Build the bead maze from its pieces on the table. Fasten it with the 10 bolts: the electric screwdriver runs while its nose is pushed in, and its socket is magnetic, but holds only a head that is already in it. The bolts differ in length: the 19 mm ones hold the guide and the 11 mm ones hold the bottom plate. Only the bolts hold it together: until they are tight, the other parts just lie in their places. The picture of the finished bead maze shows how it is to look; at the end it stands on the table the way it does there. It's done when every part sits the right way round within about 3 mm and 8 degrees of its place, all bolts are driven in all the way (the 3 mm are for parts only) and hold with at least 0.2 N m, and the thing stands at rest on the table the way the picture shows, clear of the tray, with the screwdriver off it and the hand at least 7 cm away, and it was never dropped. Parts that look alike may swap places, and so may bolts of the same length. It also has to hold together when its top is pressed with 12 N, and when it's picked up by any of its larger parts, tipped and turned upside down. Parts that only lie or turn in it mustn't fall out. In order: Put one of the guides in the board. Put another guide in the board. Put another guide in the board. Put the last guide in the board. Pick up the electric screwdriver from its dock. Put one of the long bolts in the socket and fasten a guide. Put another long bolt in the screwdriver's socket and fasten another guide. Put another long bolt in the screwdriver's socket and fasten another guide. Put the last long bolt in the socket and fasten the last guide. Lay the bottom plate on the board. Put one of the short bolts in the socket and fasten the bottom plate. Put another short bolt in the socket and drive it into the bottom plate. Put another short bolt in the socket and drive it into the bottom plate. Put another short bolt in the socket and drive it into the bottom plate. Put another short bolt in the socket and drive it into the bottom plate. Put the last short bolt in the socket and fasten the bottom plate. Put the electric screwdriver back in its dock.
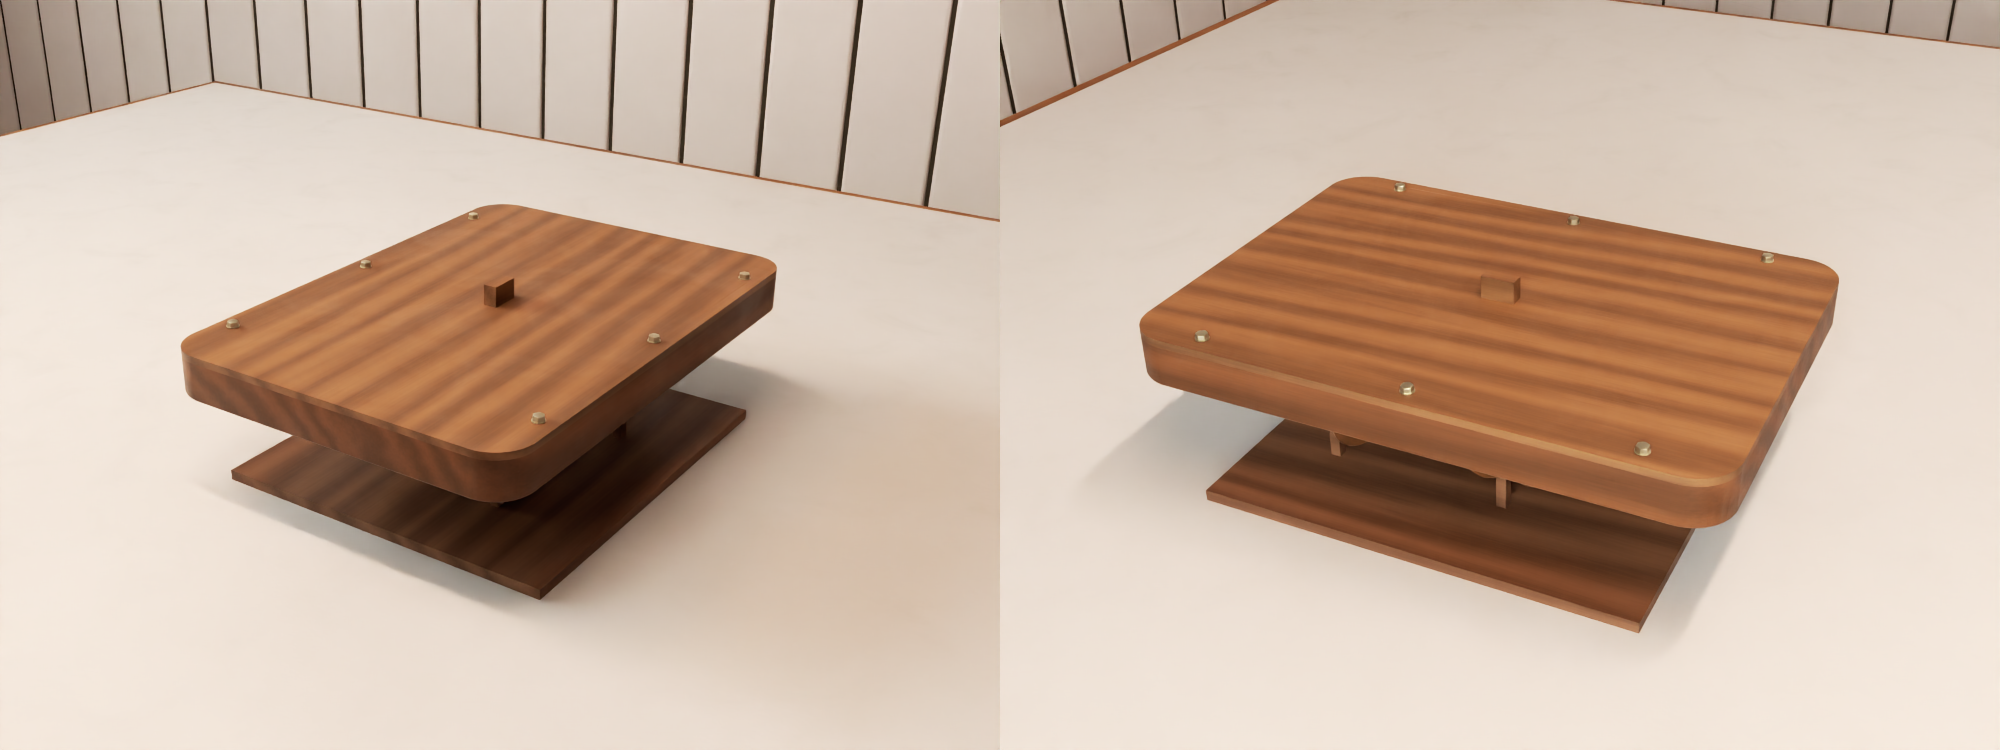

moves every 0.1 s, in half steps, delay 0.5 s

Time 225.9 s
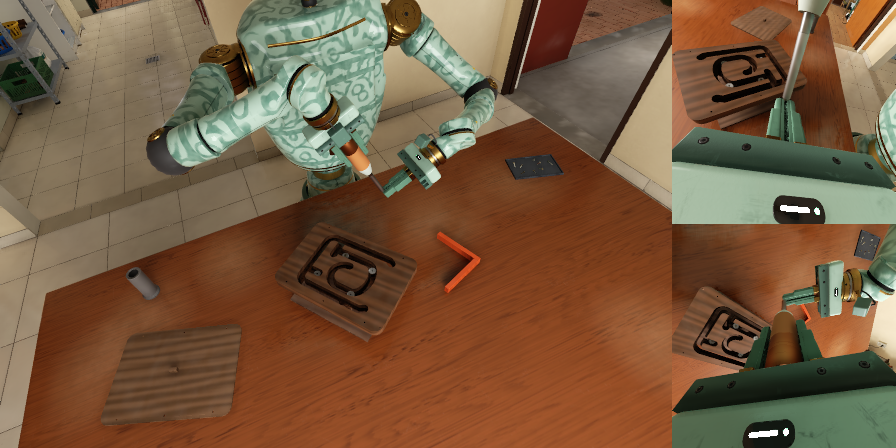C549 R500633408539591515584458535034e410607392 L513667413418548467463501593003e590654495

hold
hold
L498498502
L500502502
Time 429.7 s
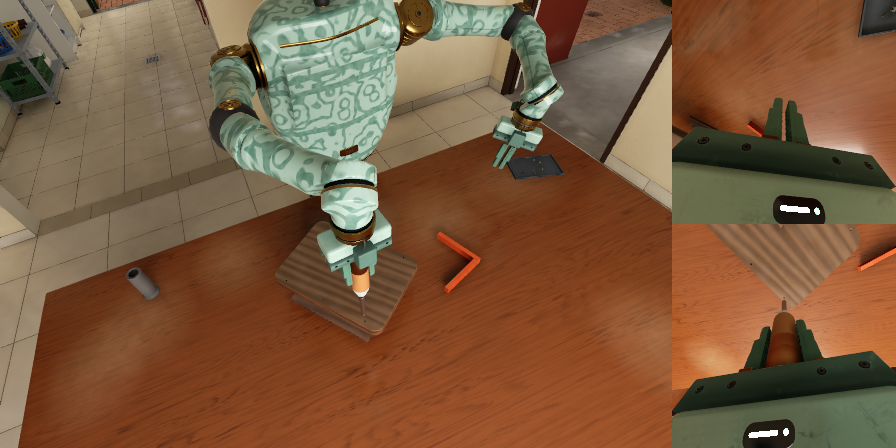C549 R498647340500600499589500545034e446596390 L600688454474596493583519448007e615618529

L570522546495594484500
L563520540497590486500
L555518531497582486500
L542518520497568490500
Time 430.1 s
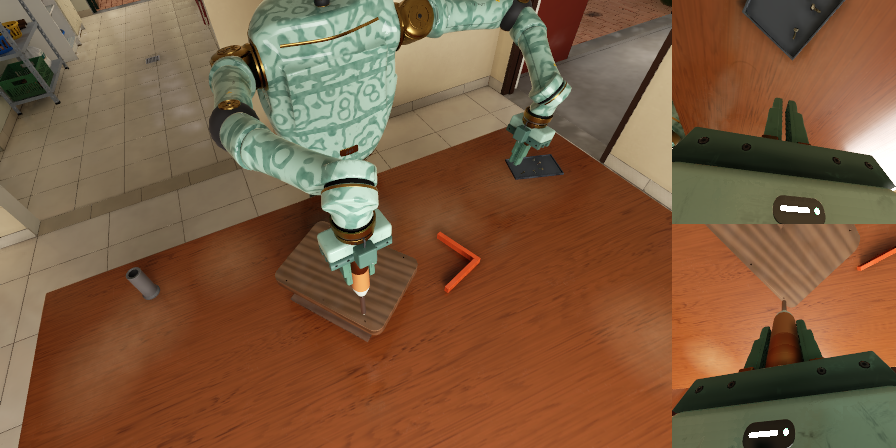C549 R498647340500600499589500545034e445596390 L616695463486599496535501406007e614615533

L533514515499552492500
L529518515499532494500
L529524515498514496500
L519532512
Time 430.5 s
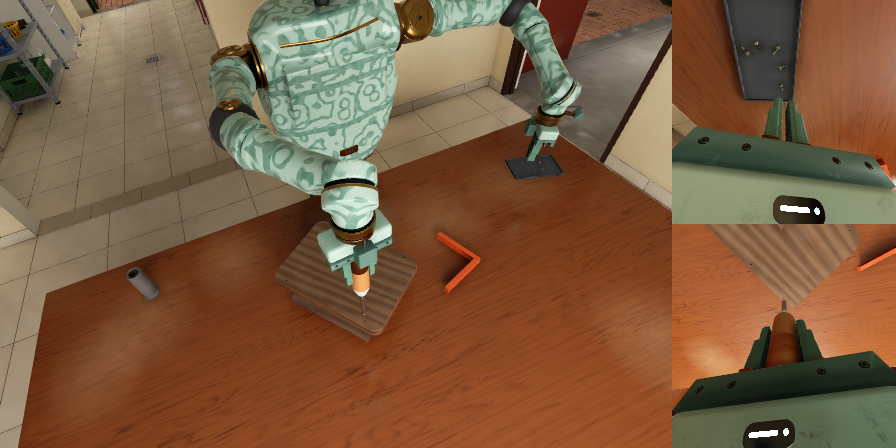C549 R498647340500600499589500545034e445596390 L631699472495600500470499405007e614613535

L508536505
L500526500
L500510500
hold
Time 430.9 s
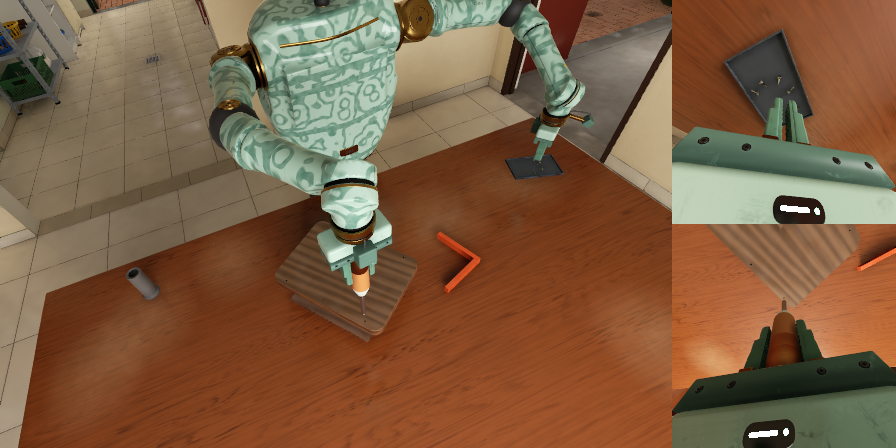C549 R498647340500600499589500545034e446596390 L637703475500600500442500419007e614614535

hold
hold
hold
hold
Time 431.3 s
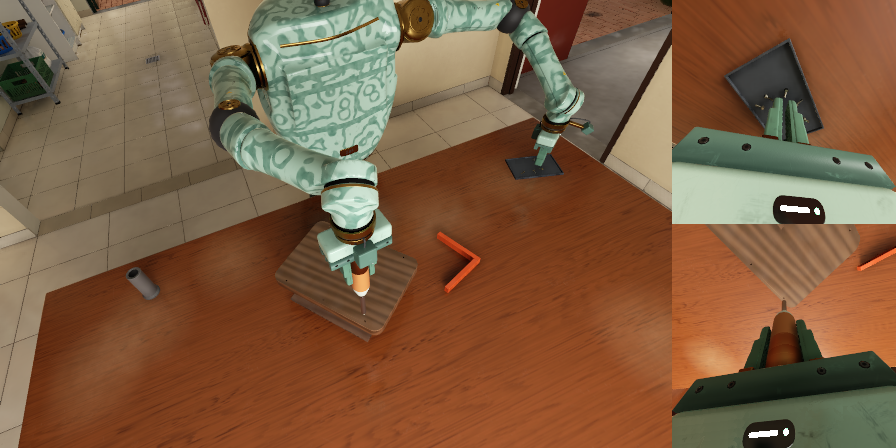C549 R498647340500600499589500545034e446596390 L640710476500600500441500420007e614618533

hold
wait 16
R500502500 L500504502
R498514500 L502512500
R500522500 L504516498
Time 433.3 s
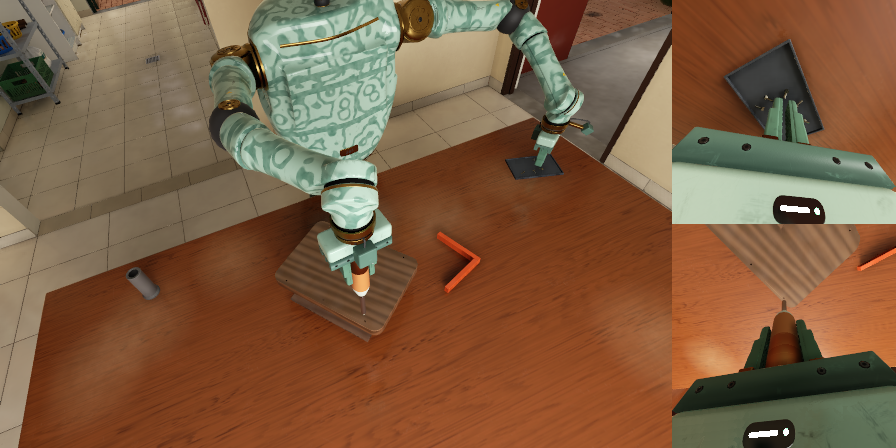C549 R498647340500600499589500545034e446596390 L640710476500600500441500419007e614618533

R500522502 L502512498
R500516502 L500508500
R500512502 L498508502
R500506500 L498508502
R500504500 L500508500
R500502500 L500506500
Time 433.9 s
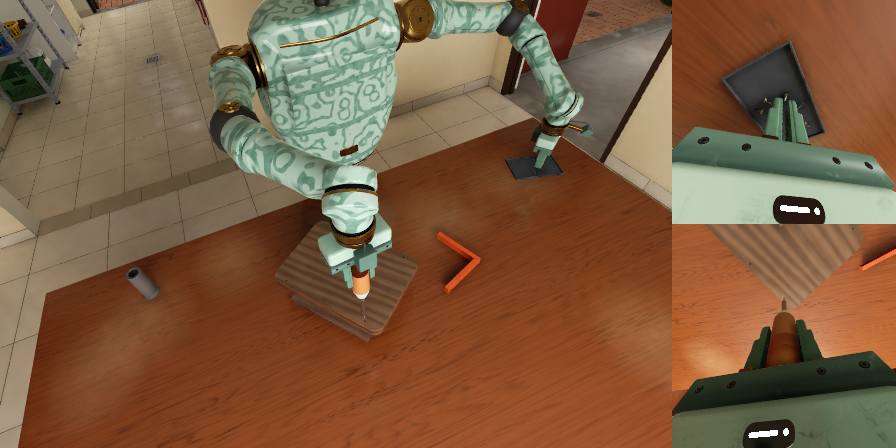C549 R498651340500600499589500545034e445598390 L640712476500600500441500419007e614620533

R500500502 L500502502
R500500502
R498502502
R498502502
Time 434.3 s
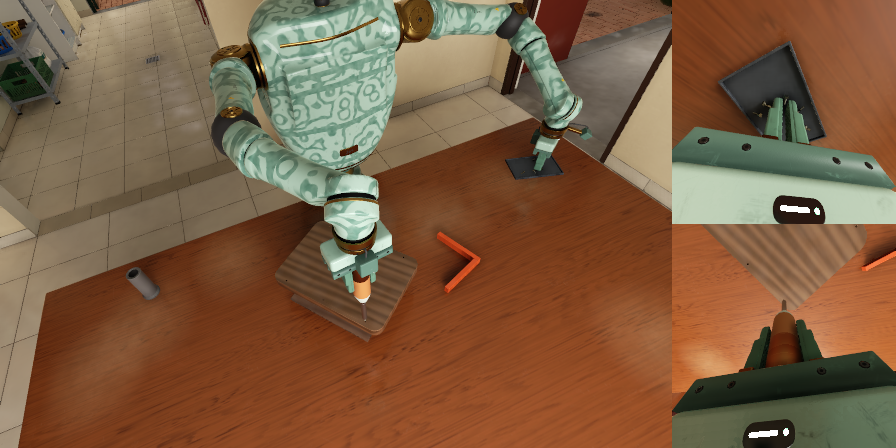C549 R498654340500600499589500545034e446599390 L640714476500600500441500419007e613621532

R498500502
R500500502
hold
hold
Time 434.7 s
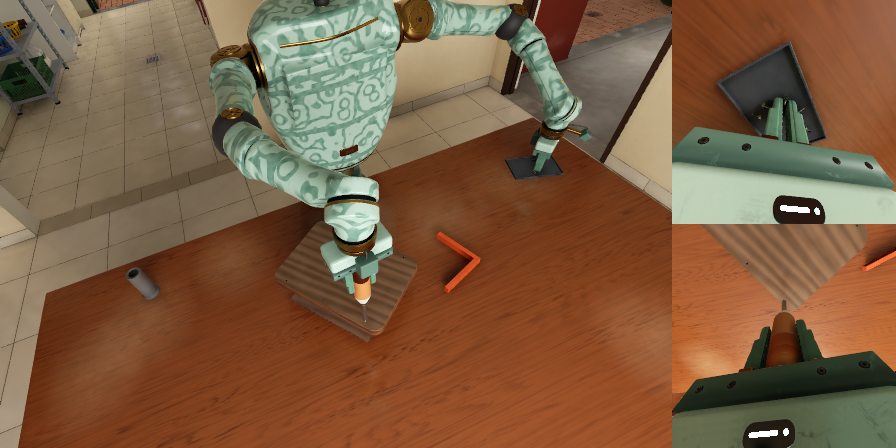C549 R498655340500600499589500545034e445600390 L640714476500600499441500419007e613622532

hold
hold
hold
hold
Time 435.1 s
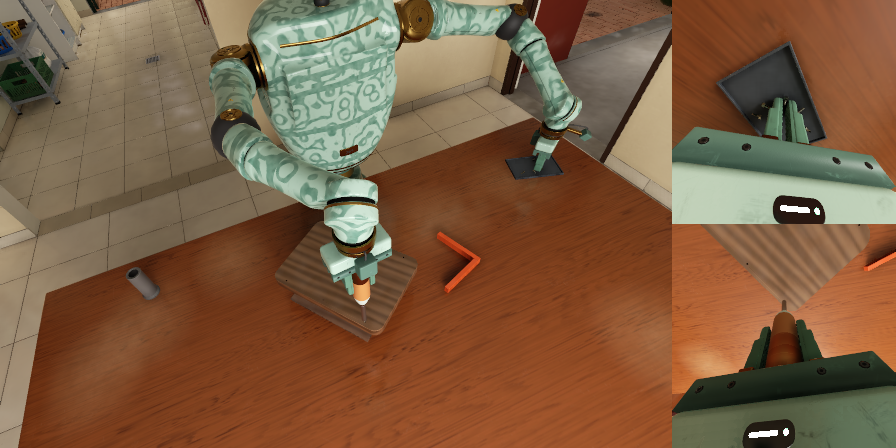C549 R498655340500600499589500545034e445600390 L640714476500600499441500419007e613622532

R500500500
R500506500
R500508502
R500508502
R500510500
R500508500
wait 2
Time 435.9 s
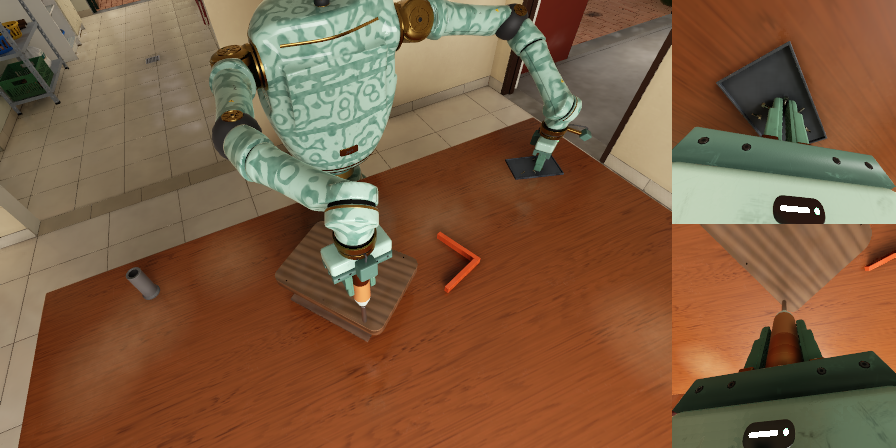C549 R498656340500600499589501545034e445601390 L640714476500600499441500419007e613622532

hold
hold
Re496520498
R500506500
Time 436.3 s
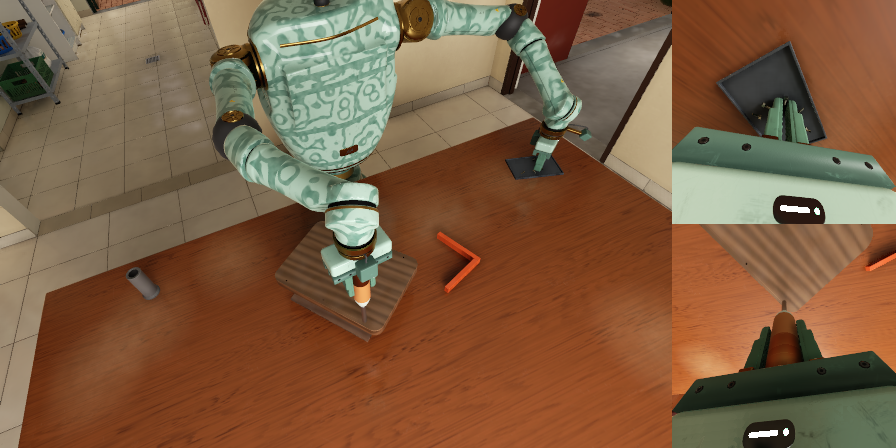C549 R498657340500600499589501545034e445601390 L640714476500600499441500419007e613622532

R500508500
hold
hold
R500508500 L500502502500500500497
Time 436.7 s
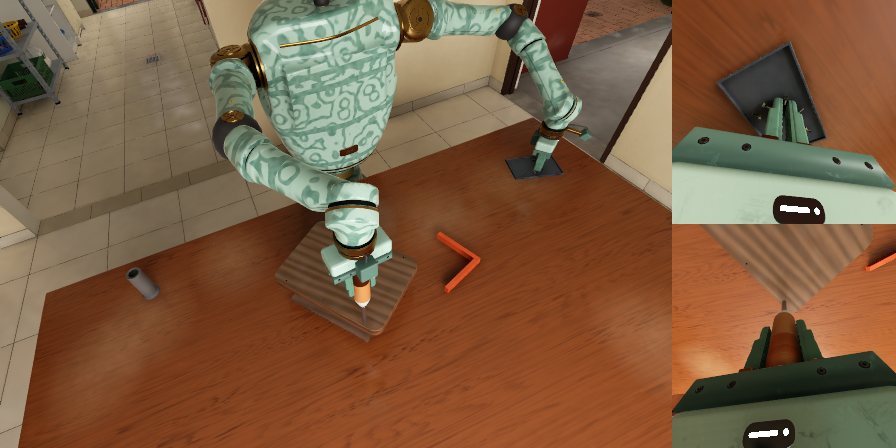C549 R498657340500600499589501545034e445602390 L640714476500600499441500419007e613622532

hold
hold
hold
L500498500
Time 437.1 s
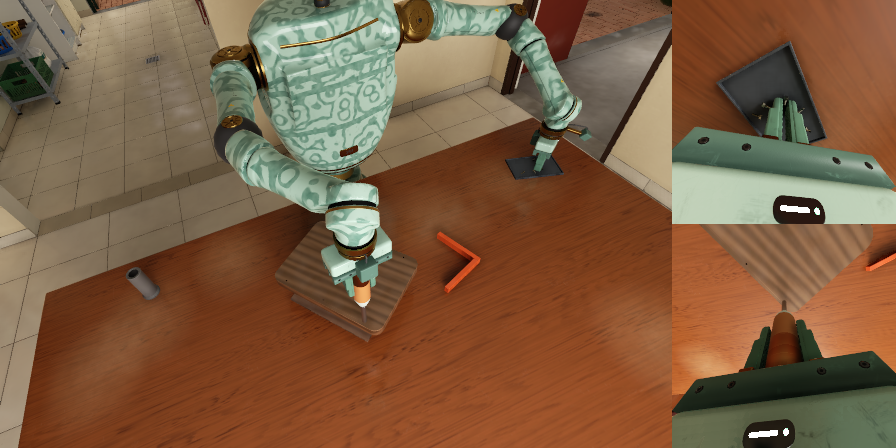C549 R498657340500600499589501545034e445603390 L640714476501600499441500419007e613622532

R500508502 L500482502
L498462500502498500500
L491448493502494500500
L479448486500484502500
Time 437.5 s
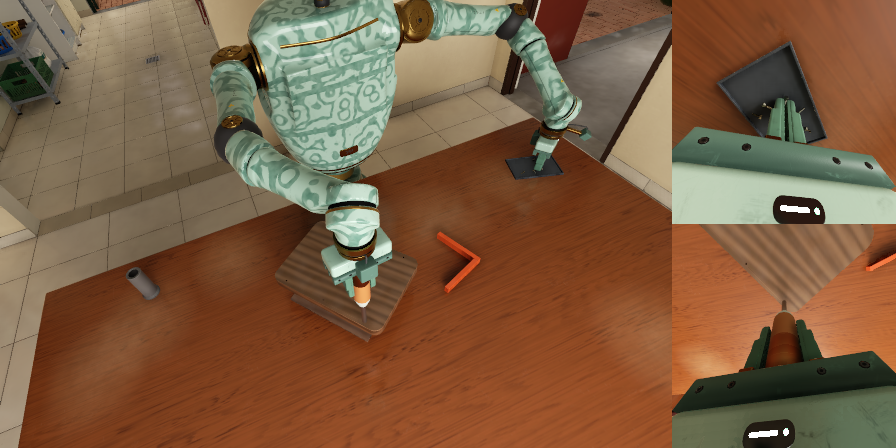C549 R498657340500600499589501545034e445603390 L640714476501600499441500419003e613622532

R500508500 L466460481501460508500
L452472476503436510500
R500508500 L435480466503418512500
L423482459503410514500
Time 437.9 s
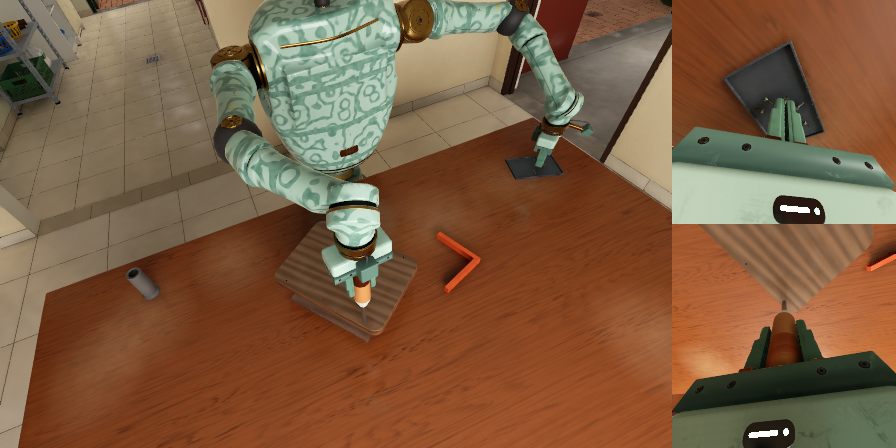C549 R498658340500600498589501545034e445603389 L640709476501600500442500419003e614619533

L418482454503404516500
R500508500 L418480452505402516500
L418478456509402517500
L415476458510404521500
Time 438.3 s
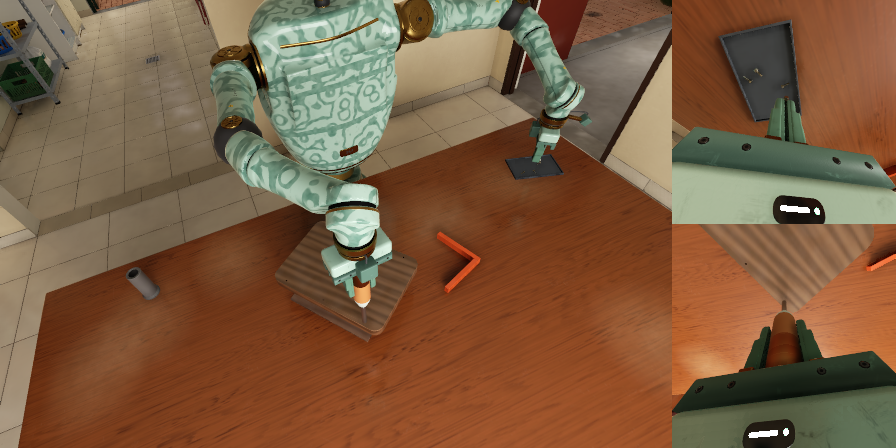C549 R498658340500600499589501545034e445604390 L630701471495600500480499402003e614616533

R500508500 L415476458516404524500
L418478454518404528500e503518472
L418480454520406528500
R500508500 L418480452520408528500
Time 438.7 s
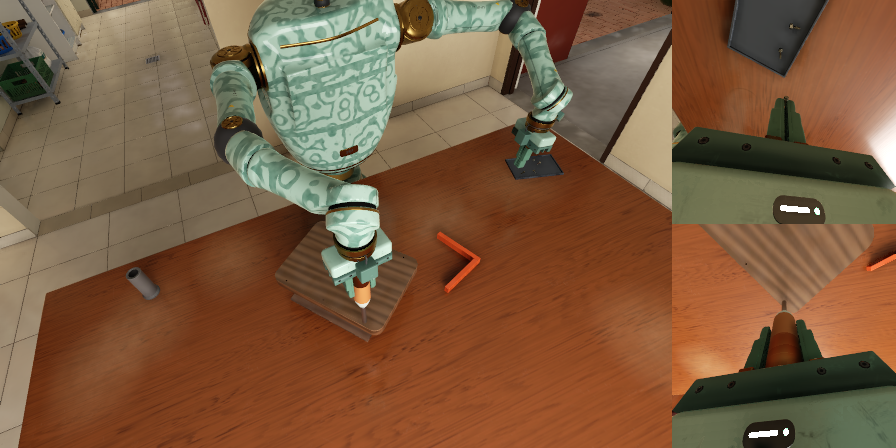C549 R498658340500600499589501545034e445604390 L613697461485599496547503412003e614618531

L418482452521408530500
L420482453523408530500
L420482457531410533500
R500508500 L421482461537416537500
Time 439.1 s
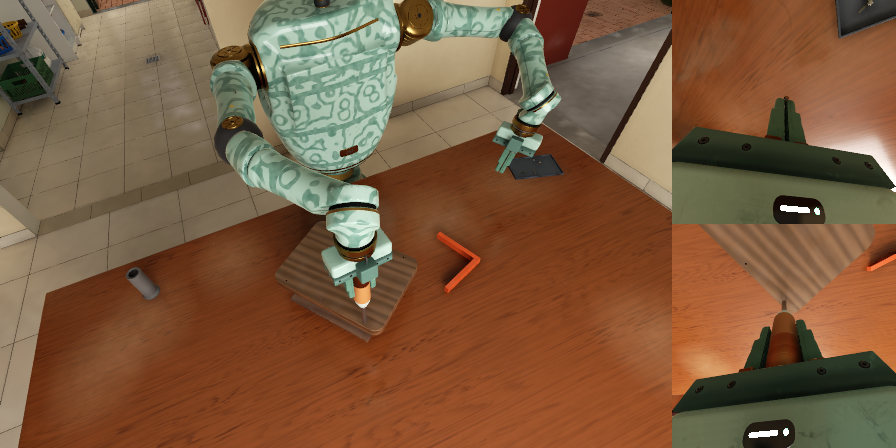C549 R498658340500600499589501545034e445604390 L598693453473596493587521454003e615621528

L421482459539418540500
L422484457541418540500
L422484455541420540500
L420486455539424540500
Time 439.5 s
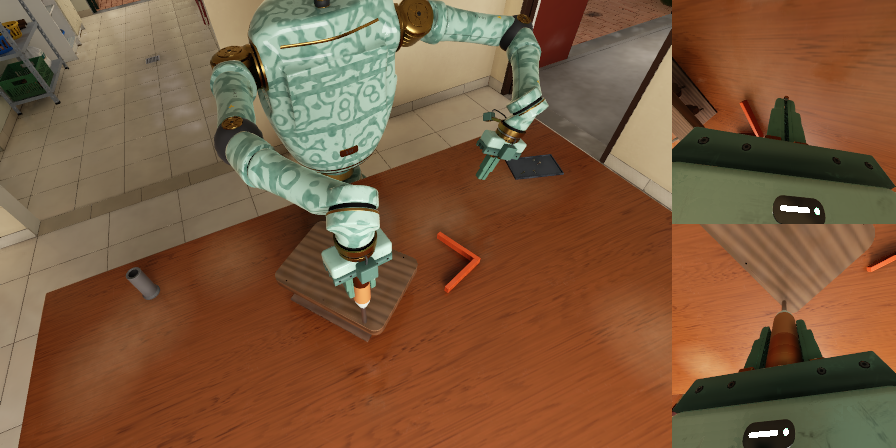C549 R498658340500600499589501545034e445604389 L579689442459590486585544528003e614627520

L420488455535434537500
L416492452533444539500
L410494448530456541500
L403494443528462545500
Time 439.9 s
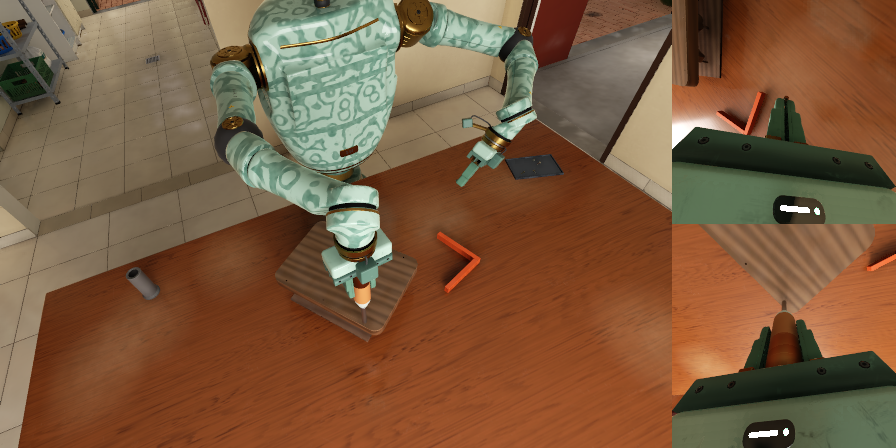C549 R498658340500600499589501545034e445604390 L563686433444581481539546580003e613632512

L405494445526464545500
L416494452525468538500
R500508502 L435496466519474532500
L456498478512482521500
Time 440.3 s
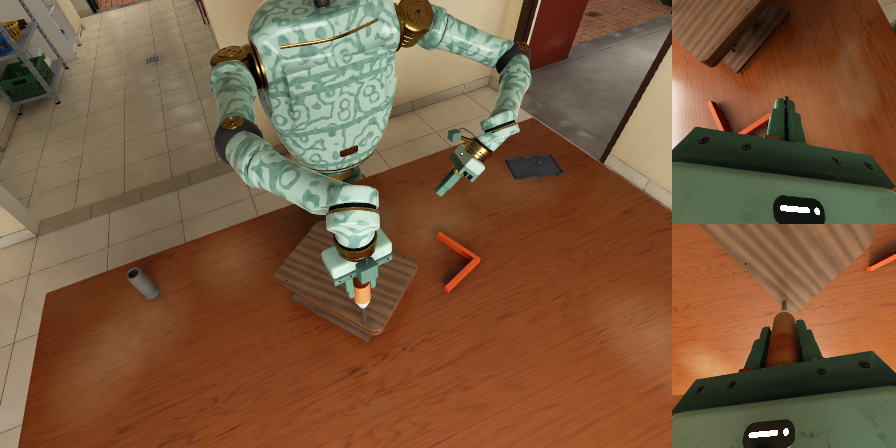C549 R498658340500600499589501545034e445604390 L548684424434570475496530595003e611637507

L481500490505490510500
hold
hold
L500500500
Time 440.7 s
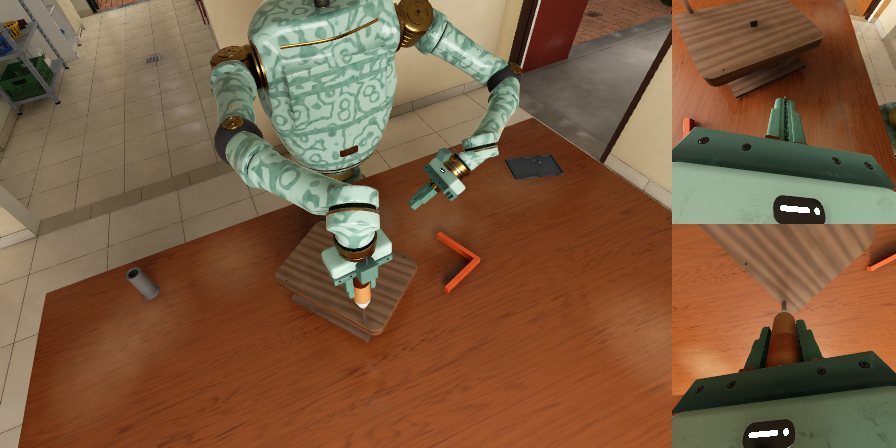C549 R498658340500600499589501545034e445604389 L527682413421553469466504594003e603647495

hold
hold
R500502500
R502492500
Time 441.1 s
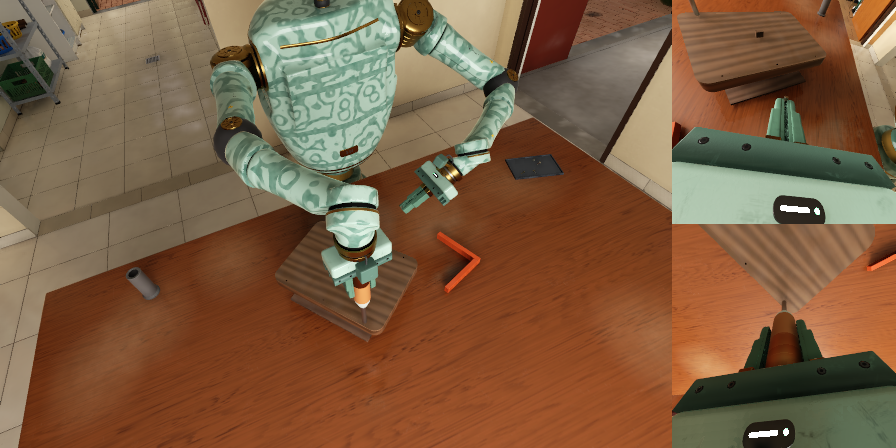C549 R498658340500600499589501545034e445604389 L525682411420550466461500592003e602649494

R502480500
R502468500
R503446510500500498500
R504432526500500496500 L500498502
R509438551503502492500
R513462579507502485500
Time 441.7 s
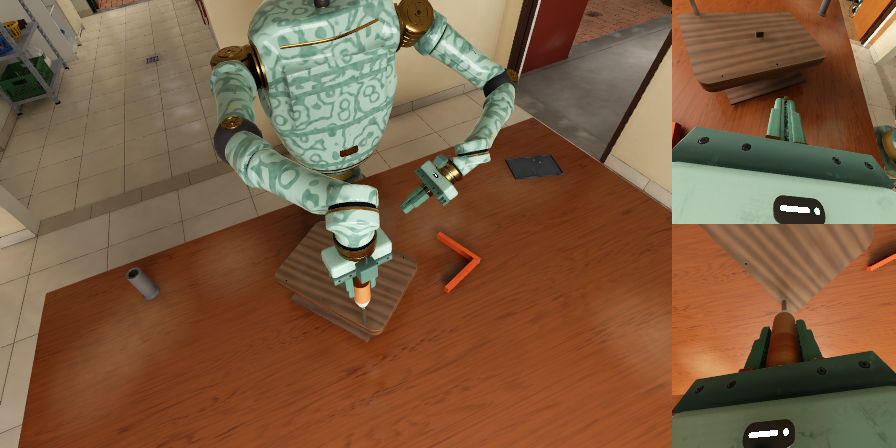C549 R498657340499600499589501545034e445603390 L525682411420550466461500592003e602649494

R515482604510502481500
R516490612512502479500e426496497
R518492616512502479500
R520492616512504479500
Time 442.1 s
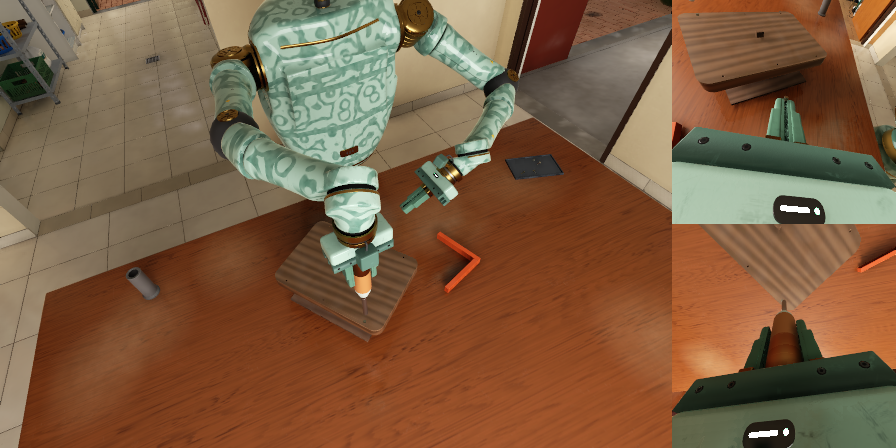C549 R499648342501600499589500545034e443599389 L525682411420550466461500592003e602649494

R520490614512504481500
R516490612512502481500
R514492608510502481500
R515498602510502481500
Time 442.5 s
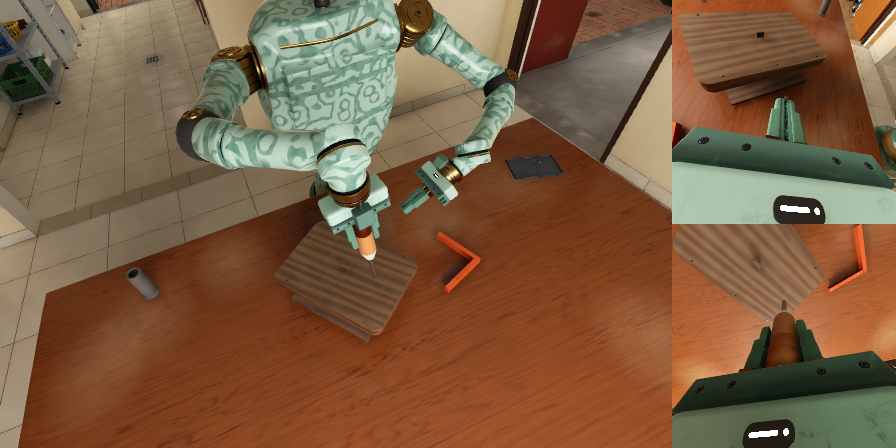C549 R502643364515599505589484543034e425596388 L525682411420550466461500592003e602649494

R514500586509502485500
R508498563507500489500
R504494543505500492500
R502494526
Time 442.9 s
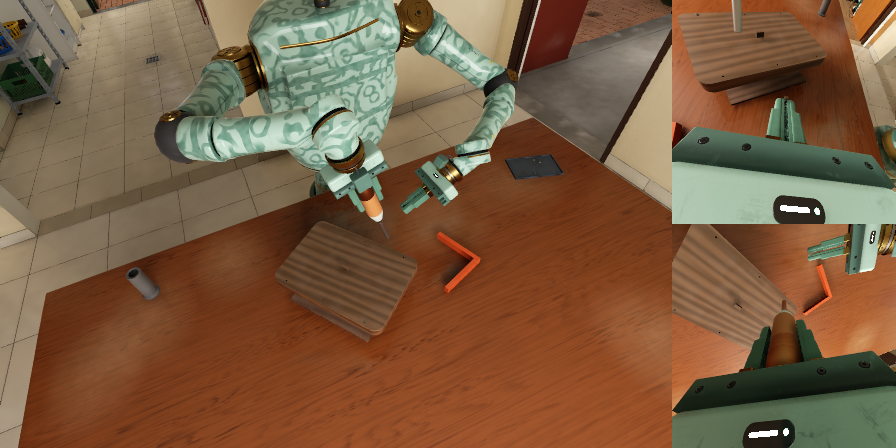C549 R506642384527596510587471539034e419597389 L525682411420550466461500592003e602649494

R503496516
R501496508
hold
hold
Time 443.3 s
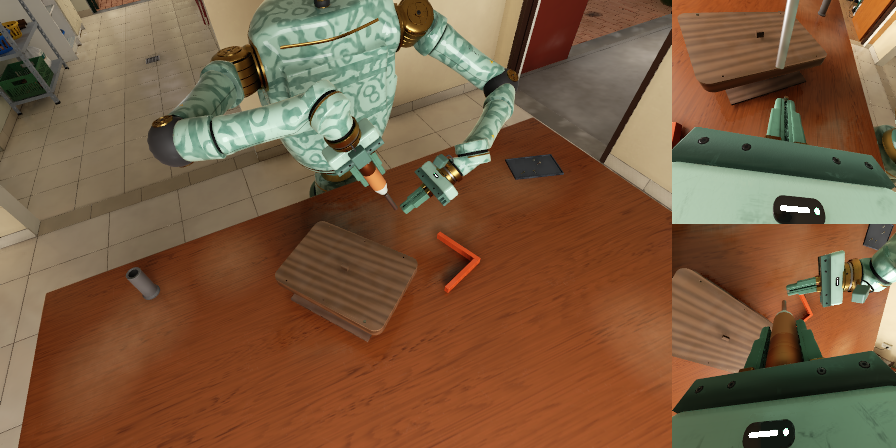C549 R508642403538591515584459536034e415600389 L525682411420550466461500592003e602649494

hold
hold
hold
hold
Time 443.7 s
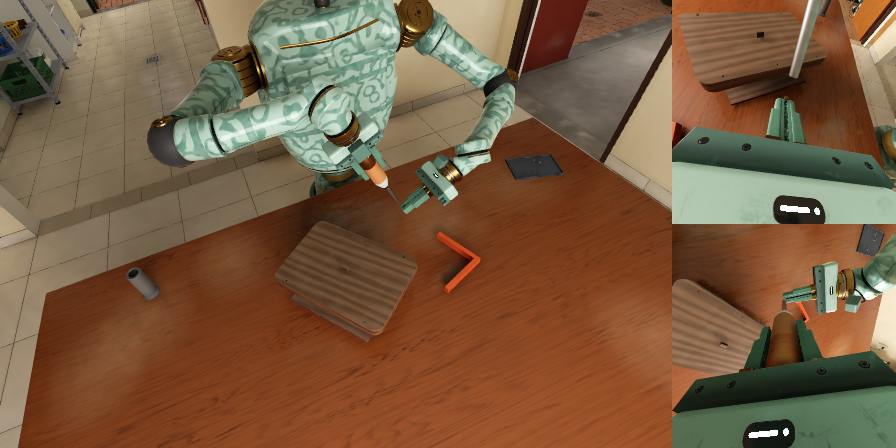C549 R509641405539591516583458536034e415599389 L525682411420550466461500592003e602649494

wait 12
L498498502
L494490501
L488480499
L488478499
L490482499
L494486499
L494488499
L494488499
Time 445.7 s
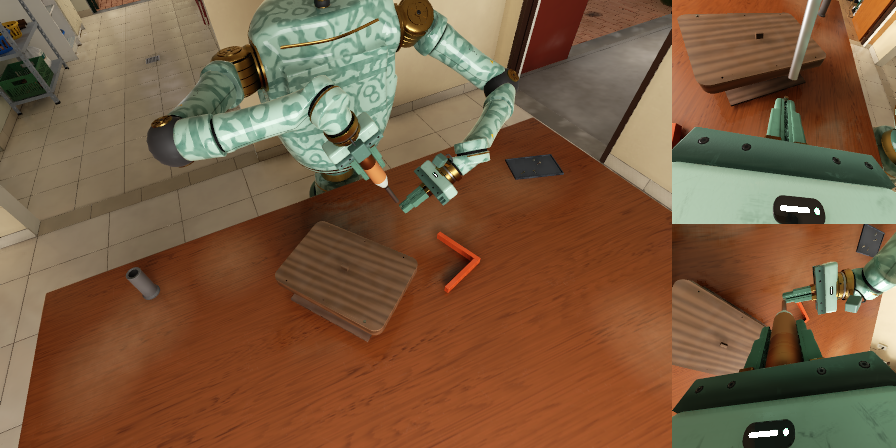C549 R509641405539591516583458536034e415599389 L524681411420550466461500592003e602649494

L494490499
L496494500
L498496500
L500498500
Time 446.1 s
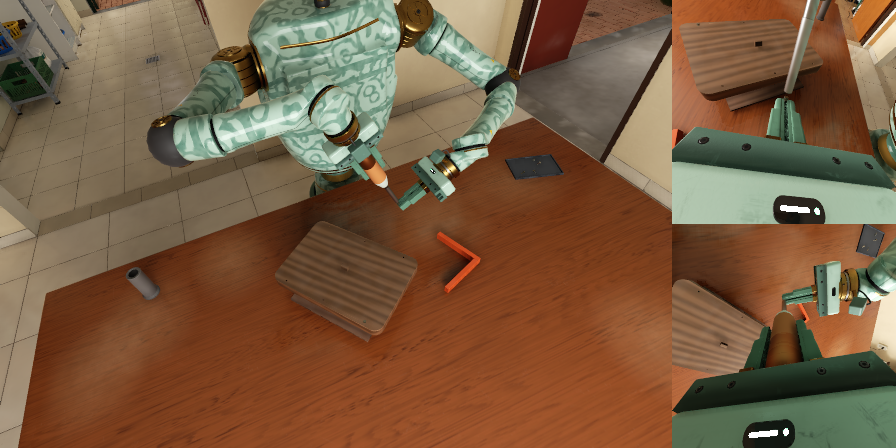C549 R509641405539591516583458536034e415599389 L523678411420550466461500592003e603647492

L502498500
L502496502
L502496504
L500498504
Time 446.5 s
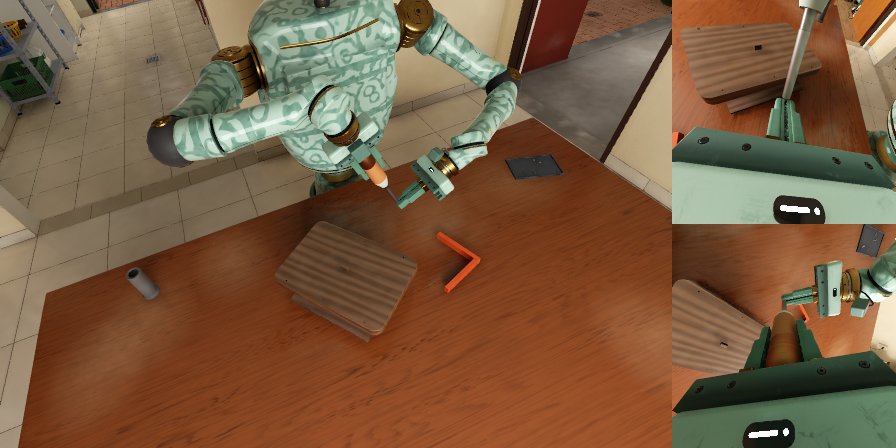C549 R509641405539591516583458536034e415599389 L522676410420550466461500592003e603647491

L498500502
L496498502
L496494500
L498490500
L496488500
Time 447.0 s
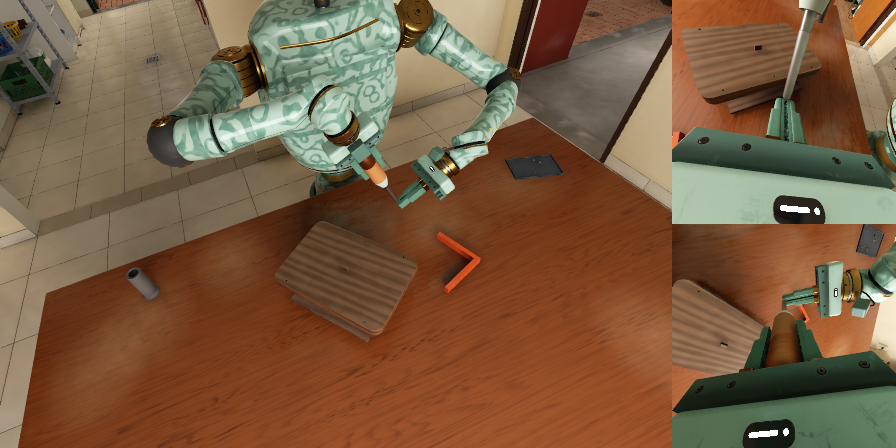C549 R509641405539591516583458536034e415600389 L522676410420550466461500592003e603646492

L494488499
L494488499
L494488499
hold
